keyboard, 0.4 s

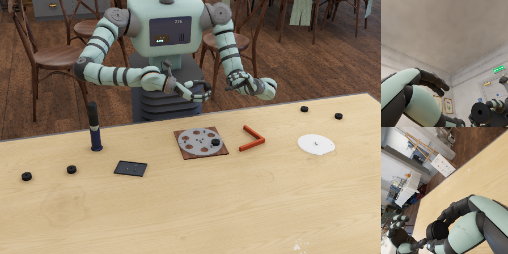R 69 723 1414, 92 -4 40, 37 49 -79, 30, tips 13 17 105, 20 59 105, 6 59 105. L 154 714 1433, -91 11 -40, -10 88 46, 50, tips 13 -8 105, 20 -70 105, 6 -71 105. Base. Camera 1050, 1 53 85, 100 -2 0

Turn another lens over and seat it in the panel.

R> d25 r3 s2 i1 l3 x15
